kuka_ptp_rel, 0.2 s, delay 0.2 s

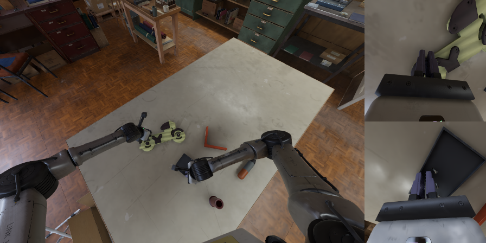R joints 45 37 -98 127 36 -72 -161, 270 -70 19, 6 25 -97, 97 -24 0, 8. L joints 69 32 -103 90 59 -43 27, 560 105 39, 31 -30 -90, -69 -73 0, 6. Torso joints 362. Base. Head -16 62. Camera 222 -18 733, 45 -13 -88, -27 -96 0

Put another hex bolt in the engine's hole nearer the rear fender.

R: PTP_REL {A1 -0.01, A2 0.13, A3 -0.03, A4 0.08, A5 -0.03, A6 0.04, A7 -0.02}
R: GRIP(0.0)
L: PTP_REL {A1 -0.15, A2 -0.18, A3 0.01, A4 -0.33, A5 0.01, A6 0.14, A7 -0.12}
L: GRIP(0.0)
